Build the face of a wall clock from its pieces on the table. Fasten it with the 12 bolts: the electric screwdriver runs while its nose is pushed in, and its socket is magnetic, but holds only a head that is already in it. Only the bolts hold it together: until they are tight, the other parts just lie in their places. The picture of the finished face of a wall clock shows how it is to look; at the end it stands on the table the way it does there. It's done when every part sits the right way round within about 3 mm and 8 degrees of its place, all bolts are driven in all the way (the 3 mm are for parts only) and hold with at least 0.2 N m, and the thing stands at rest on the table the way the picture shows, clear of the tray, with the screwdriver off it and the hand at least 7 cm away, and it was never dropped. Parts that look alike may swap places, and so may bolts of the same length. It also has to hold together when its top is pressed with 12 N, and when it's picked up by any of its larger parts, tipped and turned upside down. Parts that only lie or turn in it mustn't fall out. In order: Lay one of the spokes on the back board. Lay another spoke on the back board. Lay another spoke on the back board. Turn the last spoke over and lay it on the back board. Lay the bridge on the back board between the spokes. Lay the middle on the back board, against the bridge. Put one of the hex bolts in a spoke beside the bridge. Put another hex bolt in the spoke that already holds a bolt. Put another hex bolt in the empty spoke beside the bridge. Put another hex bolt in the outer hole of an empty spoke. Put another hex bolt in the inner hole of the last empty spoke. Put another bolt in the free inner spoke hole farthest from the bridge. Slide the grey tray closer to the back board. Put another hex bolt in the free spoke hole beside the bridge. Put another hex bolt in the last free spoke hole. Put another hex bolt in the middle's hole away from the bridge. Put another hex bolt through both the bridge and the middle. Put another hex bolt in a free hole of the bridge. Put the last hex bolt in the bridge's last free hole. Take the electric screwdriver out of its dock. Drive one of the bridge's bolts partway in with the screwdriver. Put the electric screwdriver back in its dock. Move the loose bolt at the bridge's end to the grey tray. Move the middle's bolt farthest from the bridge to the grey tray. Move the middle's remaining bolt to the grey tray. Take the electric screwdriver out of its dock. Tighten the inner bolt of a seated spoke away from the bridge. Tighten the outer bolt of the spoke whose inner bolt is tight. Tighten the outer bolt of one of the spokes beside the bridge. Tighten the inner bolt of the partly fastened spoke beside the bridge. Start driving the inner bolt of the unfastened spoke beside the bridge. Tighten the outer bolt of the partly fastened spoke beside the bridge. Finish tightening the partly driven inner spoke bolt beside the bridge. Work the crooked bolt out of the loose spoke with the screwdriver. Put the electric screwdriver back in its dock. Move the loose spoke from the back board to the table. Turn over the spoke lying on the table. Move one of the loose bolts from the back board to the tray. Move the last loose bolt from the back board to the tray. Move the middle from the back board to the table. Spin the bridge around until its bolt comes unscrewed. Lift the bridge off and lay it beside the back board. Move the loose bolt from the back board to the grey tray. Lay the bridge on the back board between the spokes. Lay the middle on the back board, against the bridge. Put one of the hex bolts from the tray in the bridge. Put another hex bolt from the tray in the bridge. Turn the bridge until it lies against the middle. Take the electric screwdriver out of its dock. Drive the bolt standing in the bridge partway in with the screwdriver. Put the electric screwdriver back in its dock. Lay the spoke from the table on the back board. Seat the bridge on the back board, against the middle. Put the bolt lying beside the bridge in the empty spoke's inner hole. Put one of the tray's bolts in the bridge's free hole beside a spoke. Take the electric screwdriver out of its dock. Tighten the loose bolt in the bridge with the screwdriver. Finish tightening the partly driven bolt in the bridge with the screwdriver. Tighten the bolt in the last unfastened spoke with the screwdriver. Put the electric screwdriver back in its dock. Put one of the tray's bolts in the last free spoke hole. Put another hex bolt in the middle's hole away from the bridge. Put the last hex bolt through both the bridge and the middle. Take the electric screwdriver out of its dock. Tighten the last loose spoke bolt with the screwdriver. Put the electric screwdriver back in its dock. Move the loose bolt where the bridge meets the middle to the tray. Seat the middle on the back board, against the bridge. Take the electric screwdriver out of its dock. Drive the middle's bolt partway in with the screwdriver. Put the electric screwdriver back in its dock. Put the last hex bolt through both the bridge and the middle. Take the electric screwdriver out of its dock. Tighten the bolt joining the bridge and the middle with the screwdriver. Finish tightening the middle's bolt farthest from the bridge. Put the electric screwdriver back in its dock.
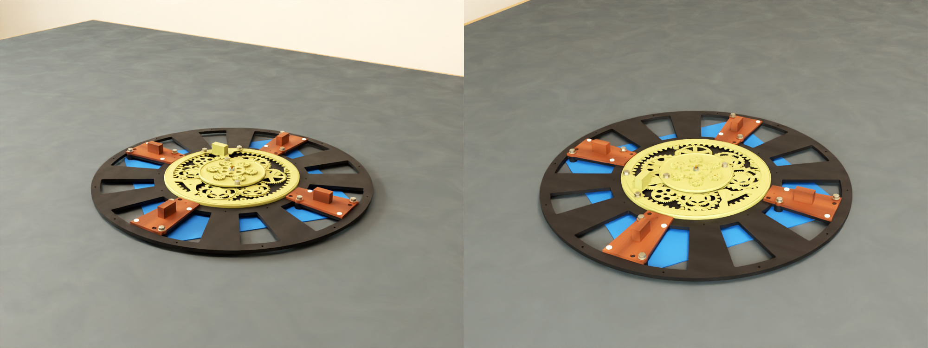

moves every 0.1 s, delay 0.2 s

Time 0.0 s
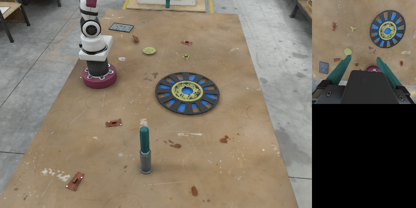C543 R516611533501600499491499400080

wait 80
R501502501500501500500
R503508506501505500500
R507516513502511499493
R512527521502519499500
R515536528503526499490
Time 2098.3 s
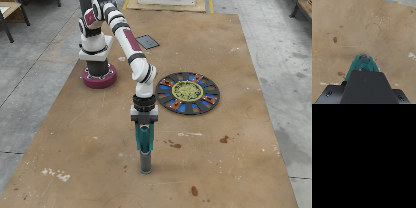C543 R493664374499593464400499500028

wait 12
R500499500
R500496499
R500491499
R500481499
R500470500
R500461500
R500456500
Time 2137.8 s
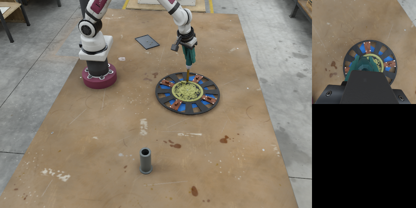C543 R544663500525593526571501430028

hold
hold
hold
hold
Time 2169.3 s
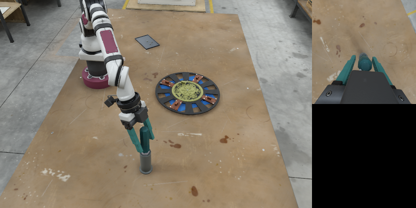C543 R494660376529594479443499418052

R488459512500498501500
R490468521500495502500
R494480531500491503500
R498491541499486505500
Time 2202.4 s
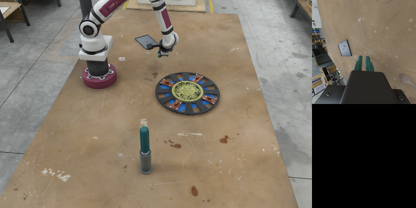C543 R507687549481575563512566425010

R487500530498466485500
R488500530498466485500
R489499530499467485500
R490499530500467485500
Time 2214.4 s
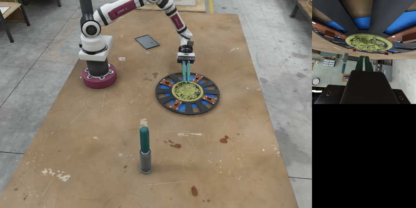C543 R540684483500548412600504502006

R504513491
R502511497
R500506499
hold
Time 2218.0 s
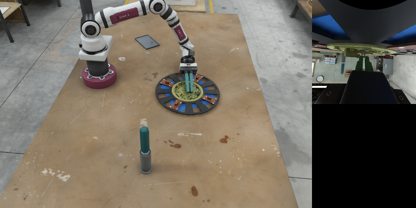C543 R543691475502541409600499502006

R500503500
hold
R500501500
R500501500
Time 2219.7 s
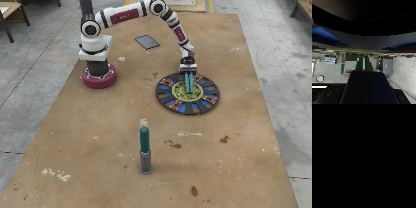C543 R543692475502540409600498502006

R500500500500500500514
R500500500500500500504
R500500500500500500497
hold
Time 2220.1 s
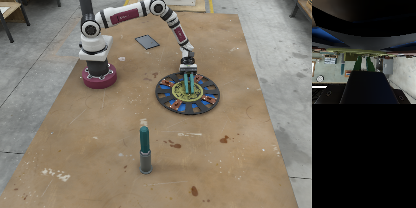C543 R543693475502540409600499502014

hold
R500500500500500500497
hold
hold
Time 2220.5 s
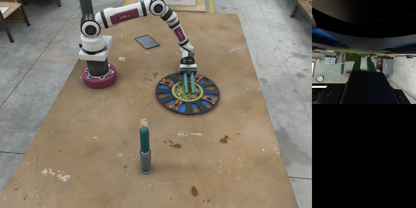C543 R543693475502540409600499502017

R500500500500500500497
hold
hold
hold
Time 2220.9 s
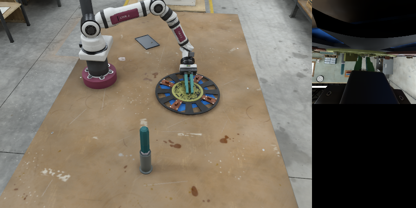C543 R543693475502540409600499502011

hold
R500498500
R500496500500500500503
R500493500
R500491500
R500490500500500500497
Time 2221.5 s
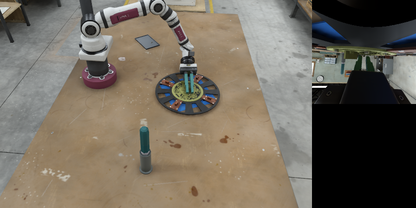C543 R543691475502540409600498502011

R500491500500500500497
R500494500
R500497500500500500515
hold
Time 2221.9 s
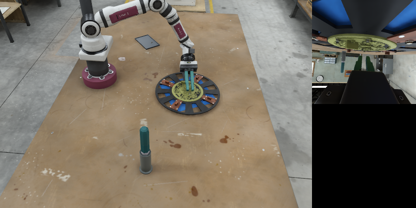C543 R543688475503541409600498502011

hold
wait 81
R499496503501501498500
R498492507502503494500
R496489517503507486500
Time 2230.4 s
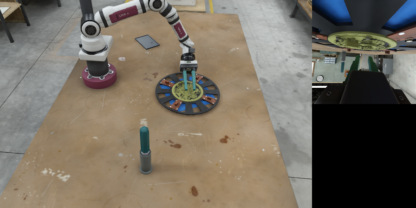C543 R543687475503541409600498502026

R494487526505511477500
R491488533508514472500
R490489537509517470500
R489490539509519469500
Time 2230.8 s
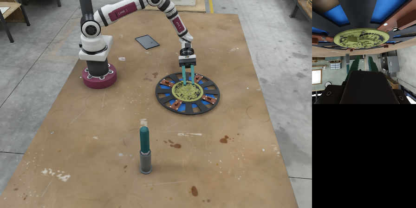C543 R542683481503545411598479493026

R488491540509519470497
R489492540510520470509
R490493540510522471500
R489493541510523472497
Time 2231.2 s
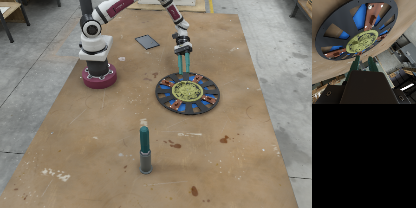C543 R537678497504555417575443466026

R488494541511523473500
R488495542511524474500
R488496544511525475500
R487498545511526476500
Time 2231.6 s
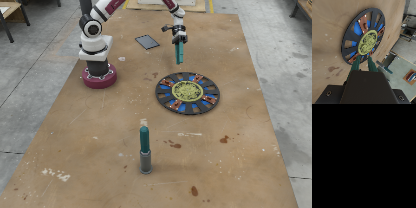C543 R532675514504565424532427439020

R485499544511527476497
R484501543511528478509
R485502543512529479500
R484504544512530480500
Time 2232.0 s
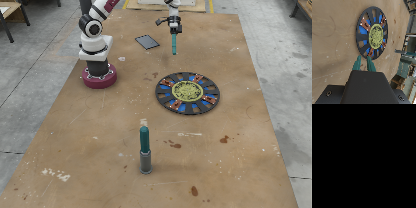C543 R525673532504575434482435426017

R482505545512531481497
R481507546512531483500
R480508546511532485500
R480509546511533486496
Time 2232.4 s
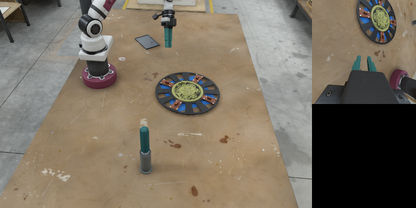C543 R518675550502584446435460435019

R480510546512534487500
R479511545512534488497
R478512544511534490500
R477513545510535492500
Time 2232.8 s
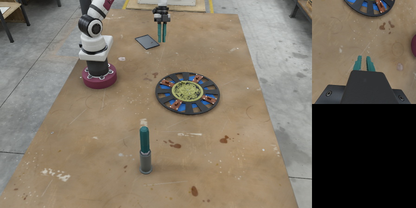C543 R510678566499590457409482464015

R478514544510535494500
R480516539509530496500
R484518532507524497500
R490517519505515498503
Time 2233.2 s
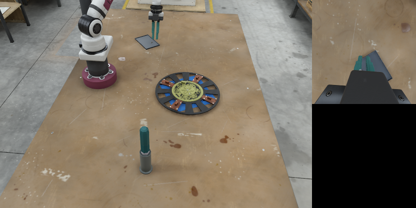C543 R499684587494596474401498517012

R496513509503507499500
R499508502
R500503501501500500497
hold
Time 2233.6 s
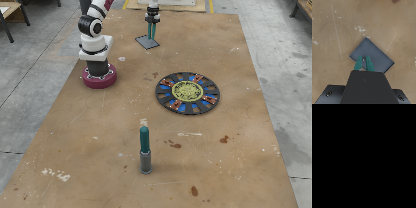C543 R494690595492598482408499539015

hold
R500500500500500500509
hold
hold
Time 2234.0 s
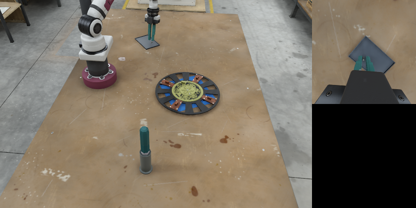C543 R494691596492598482408499539012

R500500500500500500497
hold
hold
hold
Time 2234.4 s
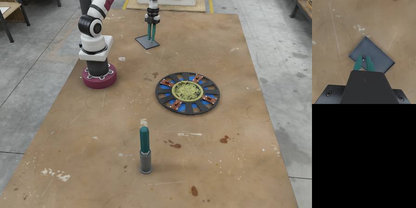C543 R494691596492598482408499539014

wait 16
R501501501
R503504506
R504507510500499501500
R504509509
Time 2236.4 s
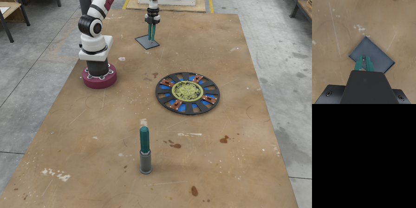C543 R494691596492598482408499539010

R503508506
R502507502
R500506500
R500503500
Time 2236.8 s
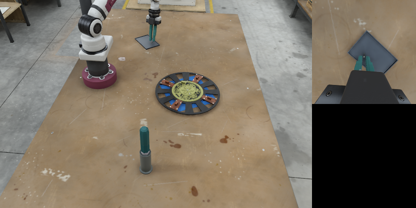C543 R496694599491598482408498538010

hold
hold
hold
hold
hold
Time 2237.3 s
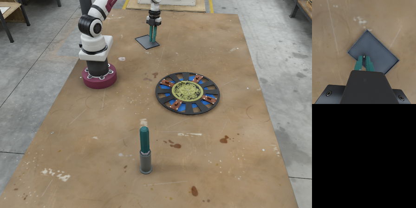C543 R496696599491598482408498538010

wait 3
R500501500
R500503500
hold
R500501500500500500490
hold
hold
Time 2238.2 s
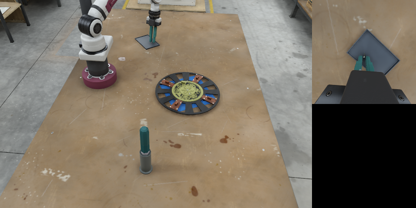C543 R496696599491598482408498538010

hold
hold
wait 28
R500497500
R500491499
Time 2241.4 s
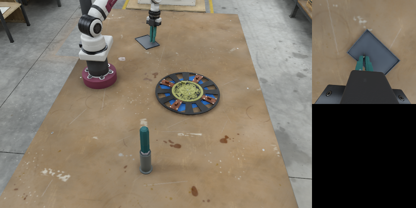C543 R496696599491598482408499538006

R504485493501500503500
R508482484501499506500
R514485471502499510500
R518492459503498514500
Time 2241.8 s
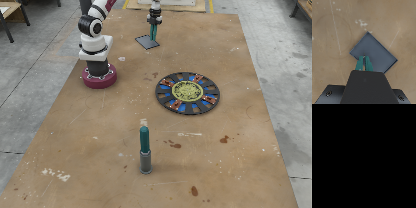C543 R497692597488598483408496538006

R520497453506498516500
R520498450509498516500
R520498450512498515500
R520498452514498514500
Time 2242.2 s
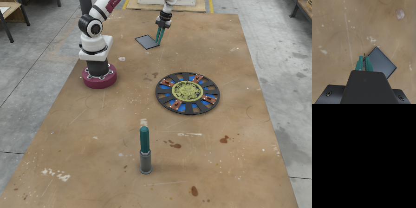C543 R505688581470595490410475535006

R519498454516499511500
R518498455518500509500
R517499455520500506500
R518499454522501504500
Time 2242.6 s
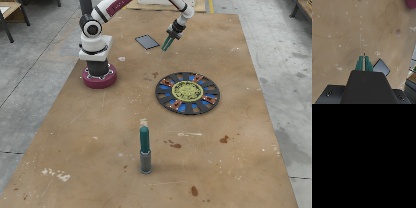C543 R514687561453587510416452525006

R518499455524502501500
R517498456524502498500
R517497454524503494500
R517497452525504491500
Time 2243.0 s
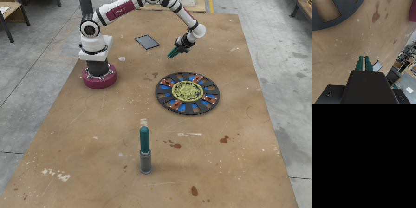C543 R520687544448578535419442511006

R517496451525506487500
R517495450524507484500
R517496449522508481500
R517497449520509479500
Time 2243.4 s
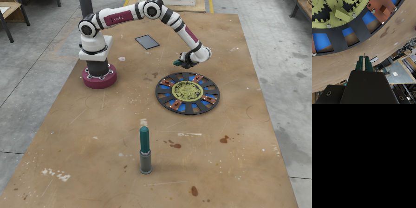C543 R529685521463563568411454495006

R516499449518510478500
R514500450515511477500
R509505461511509481500
R505511475506506487500
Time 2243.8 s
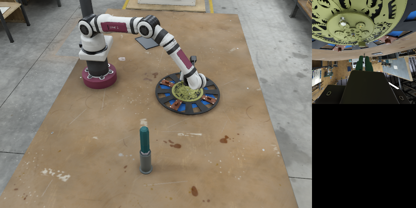C543 R536684499490547588401483498006

R503513488503503494500
R502510496
R501506500
R500503501
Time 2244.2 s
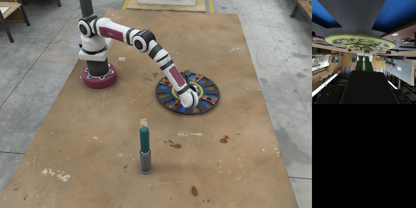C543 R538688490504539592400499505006

hold
hold
hold
hold
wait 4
